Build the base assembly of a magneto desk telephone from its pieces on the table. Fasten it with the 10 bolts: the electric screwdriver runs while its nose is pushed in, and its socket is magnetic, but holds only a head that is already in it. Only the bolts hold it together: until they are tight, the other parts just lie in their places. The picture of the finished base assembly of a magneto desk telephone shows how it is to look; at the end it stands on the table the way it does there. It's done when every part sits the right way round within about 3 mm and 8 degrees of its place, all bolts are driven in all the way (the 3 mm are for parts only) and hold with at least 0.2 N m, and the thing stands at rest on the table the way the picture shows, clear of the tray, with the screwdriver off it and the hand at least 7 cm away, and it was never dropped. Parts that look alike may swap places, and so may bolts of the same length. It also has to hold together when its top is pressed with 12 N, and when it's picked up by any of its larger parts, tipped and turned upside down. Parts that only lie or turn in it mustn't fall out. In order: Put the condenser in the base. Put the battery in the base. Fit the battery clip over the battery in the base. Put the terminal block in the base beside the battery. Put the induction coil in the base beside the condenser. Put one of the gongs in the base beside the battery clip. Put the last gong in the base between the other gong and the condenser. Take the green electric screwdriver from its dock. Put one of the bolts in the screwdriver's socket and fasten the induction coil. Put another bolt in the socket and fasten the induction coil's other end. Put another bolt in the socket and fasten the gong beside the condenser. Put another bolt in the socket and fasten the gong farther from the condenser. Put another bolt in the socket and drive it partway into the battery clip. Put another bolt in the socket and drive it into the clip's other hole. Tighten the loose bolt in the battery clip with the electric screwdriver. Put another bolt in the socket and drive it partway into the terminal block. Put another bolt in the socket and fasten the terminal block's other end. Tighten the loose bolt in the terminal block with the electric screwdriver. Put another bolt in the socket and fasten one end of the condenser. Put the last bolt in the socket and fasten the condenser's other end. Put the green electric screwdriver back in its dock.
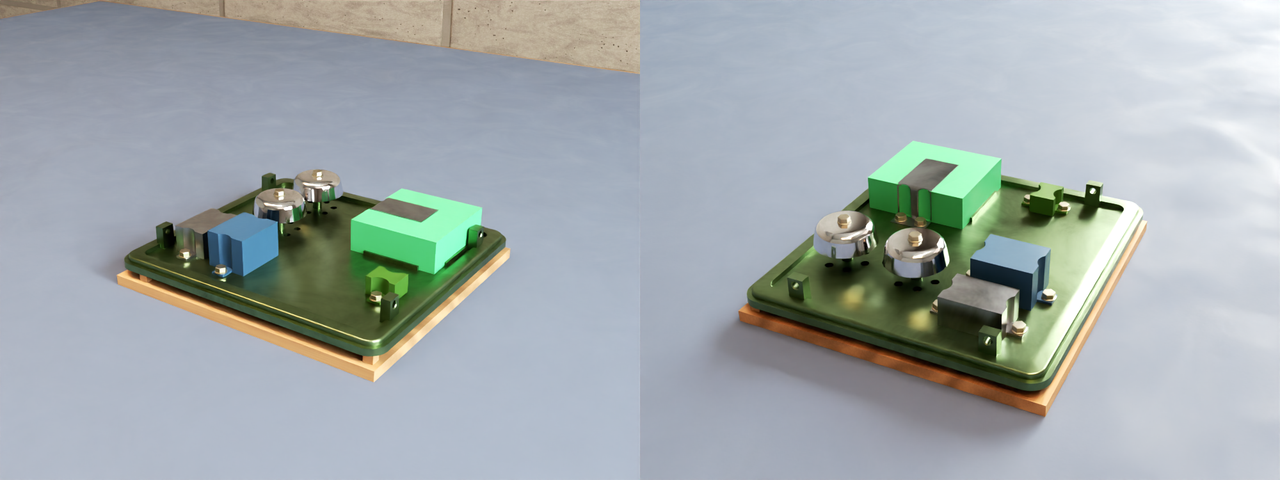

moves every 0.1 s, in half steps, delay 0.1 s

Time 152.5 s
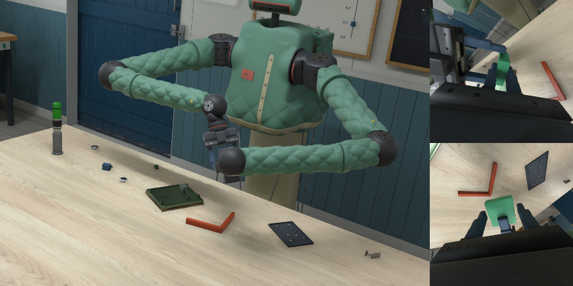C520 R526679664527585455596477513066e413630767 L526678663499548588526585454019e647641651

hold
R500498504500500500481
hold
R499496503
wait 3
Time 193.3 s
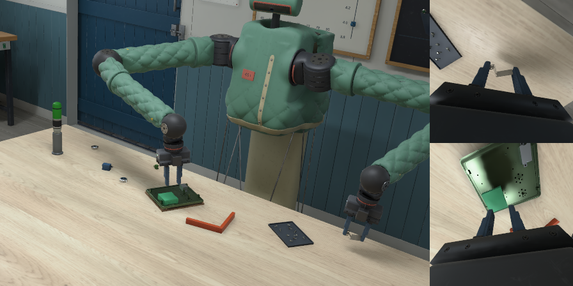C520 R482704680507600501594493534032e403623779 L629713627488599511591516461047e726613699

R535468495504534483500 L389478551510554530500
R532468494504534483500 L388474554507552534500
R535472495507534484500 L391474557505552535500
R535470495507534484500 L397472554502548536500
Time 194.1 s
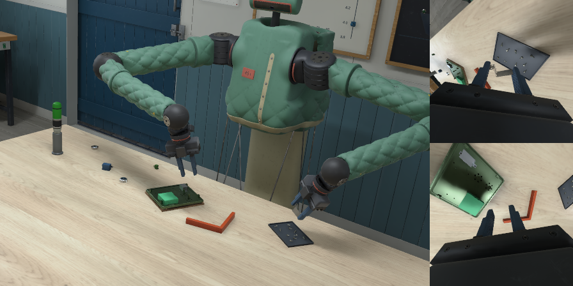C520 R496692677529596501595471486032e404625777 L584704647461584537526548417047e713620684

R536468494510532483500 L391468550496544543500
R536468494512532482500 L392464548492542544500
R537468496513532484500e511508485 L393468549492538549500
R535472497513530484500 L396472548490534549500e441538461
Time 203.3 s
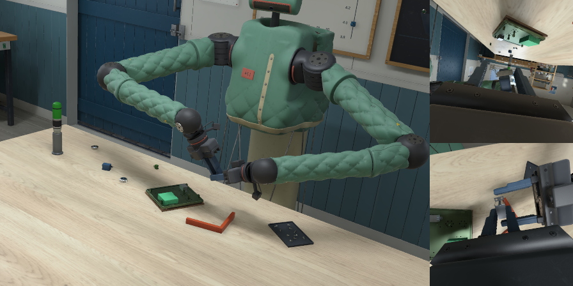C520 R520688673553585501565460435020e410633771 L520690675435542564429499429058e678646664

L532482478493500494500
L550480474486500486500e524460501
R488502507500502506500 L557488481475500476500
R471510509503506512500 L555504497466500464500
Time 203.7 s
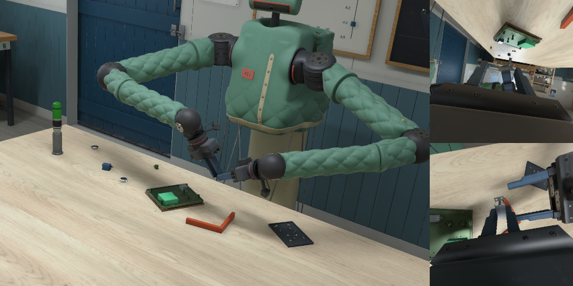C520 R520688673553585501565460435020e410633771 L527688670438549561429498429058e683641665

R441522515505514524500 L553514509459500456500
R416536521508520536500e488458507 L551518510457500457500
R396546527509524544500 L555518508456500455500
R391550529508528546500 L555518508456500455500
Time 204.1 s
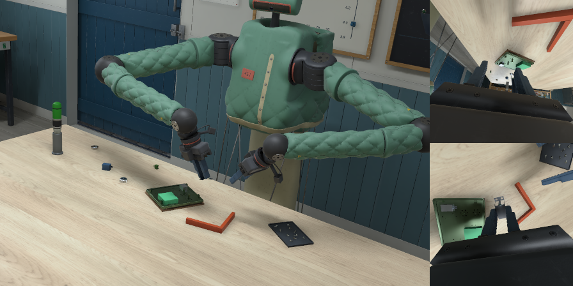C520 R506695676536593500564475427020e407627773 L538691671457580542429499429058e687631665

R392550531506528547500e490460508 L557514507459502456500e478476483
R395550529503528546500 L555510508459502456500
R423550522501520534500 L551508508463500461500
R451556513500512522500e507508491 L542506507468500468500
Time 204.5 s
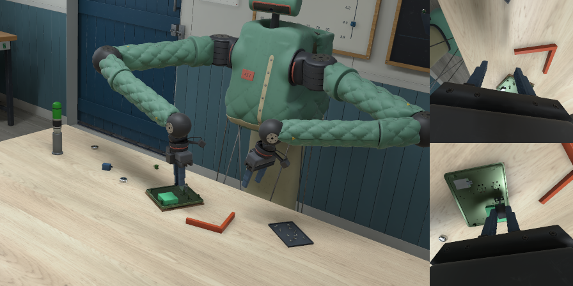C520 R485706681505600499552496415020e404618777 L550694672484597516429500430058e685626663

R481552506500506511500 L532504504478500477500
R494538502 L521500504484502483500
R501522502 L510500504
hold
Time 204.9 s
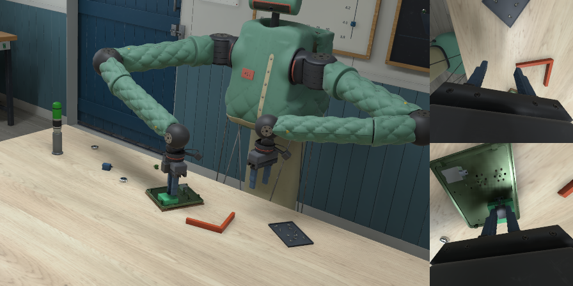C520 R481715682498600499549500413020e405620776 L556696672499600501429500430058e682624661

R501498502 L500498504499500498500
hold
hold
L501496502
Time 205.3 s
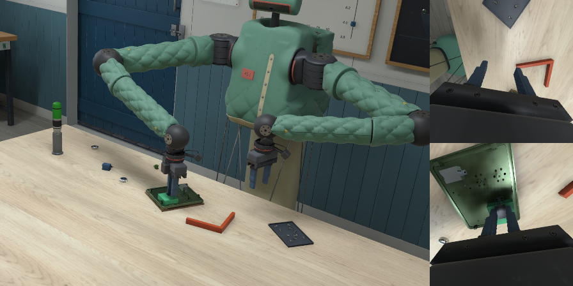C520 R481716682498600499549500413020e405621776 L556696673500600501429500430058e681624661

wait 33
R499498503
R494502502501500497500
R492504501
R494504502502500499500
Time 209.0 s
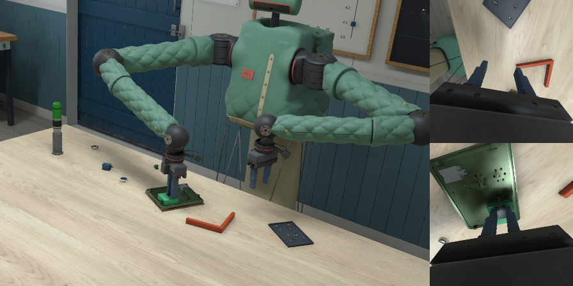C520 R480716682499600499549500413020e405621776 L556696673500600501429501430058e681624661

R499502503
R501502502
hold
hold
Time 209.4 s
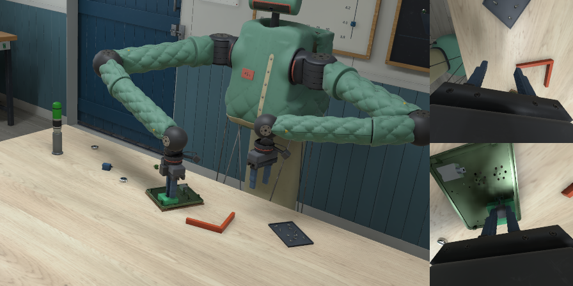C520 R480717682499600500549501413020e405622776 L556696673500600501429501430058e681624661

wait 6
R499498503500500500514
R499498503500500500508
hold
hold
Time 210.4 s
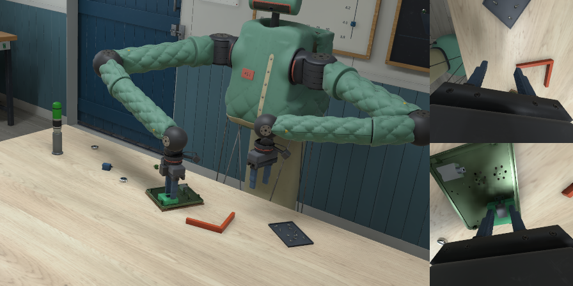C520 R480717682499600500549501413034e405622776 L556696673500600501429501430058e681624661

hold
hold
R501494502
R501486504
R499472503
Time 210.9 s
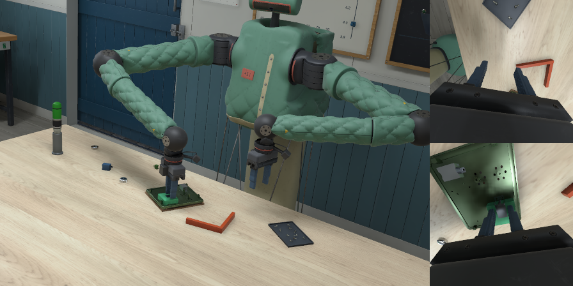C520 R480717682499600500549501413028e405622776 L556696672500600501429501430058e681624661

R498460501
R497456499e502480495
R500464500
R501476502
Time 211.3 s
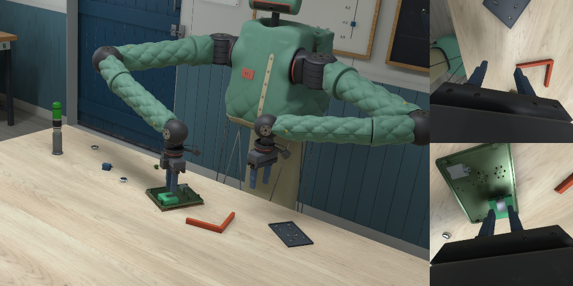C520 R479710682499600500549501413028e404619777 L556696673500600501429500430058e681624661

hold
hold
hold
hold
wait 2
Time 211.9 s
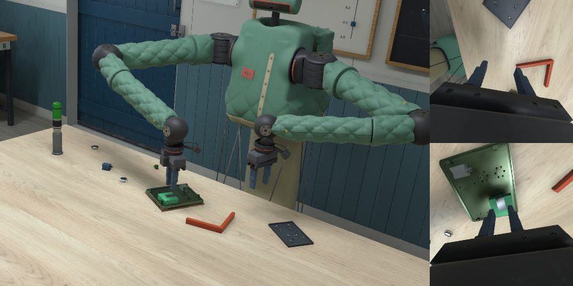C520 R480708682499600500549501413028e404617777 L556696673500600501429501430058e681623661

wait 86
R500498506500500500511
R497496519500498500500
R491498536499496498500
R481500566499494498500
R473506593500490500500
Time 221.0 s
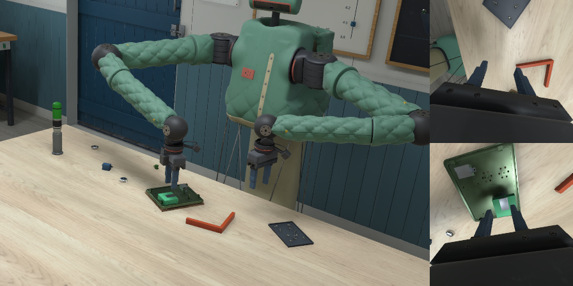C520 R479708685499600500550501414039e402617779 L556696672500600501429501430058e681623661

R472504608500488500500e461498574
R473504610500488500500 Le495504498
R472500608500490500500
R467496610500490500500
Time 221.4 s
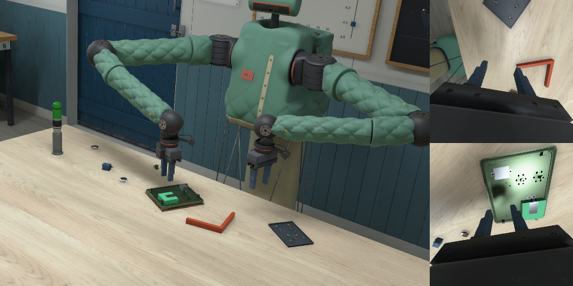C520 R474710705500600500557500418039e394616795 L556696673500600501429501430058e681625661

R466504615500488500500
R467500612500488500500
R466500615502488499500
R466500615502488499500e479496608
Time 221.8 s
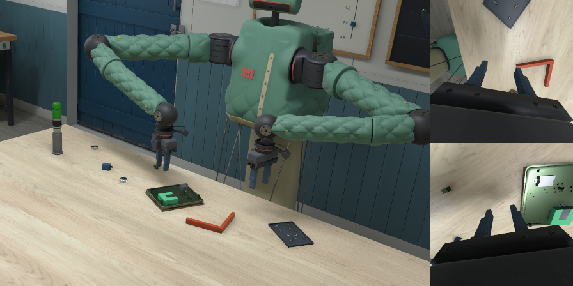C520 R467710727499600499563500422039e387615817 L556696673500600501429500430058e681624661

R465500617500488500500 Le492502497
R469504611500490500500e490498614
R476512591500492500500 Le491494495
R486532566503494501500e499520556
